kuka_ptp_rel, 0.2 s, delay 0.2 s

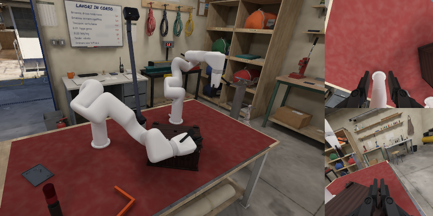R joints -26 45 53 106 82 51 -121, 593 42 230, 6 100 0, 94 -6 -34, 6. L joints 30 -55 -35 132 -29 96 35, 299 470 330, 0 0 -100, 50 -87 0, 40. Camera 1111 -556 762, -74 52 -42, 55 83 5

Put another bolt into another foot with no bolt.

R: PTP_REL {A1 0.01, A2 0.34, A3 -0.05, A4 0.10, A5 0.17, A6 0.01, A7 -0.65}
R: GRIP(0.1)
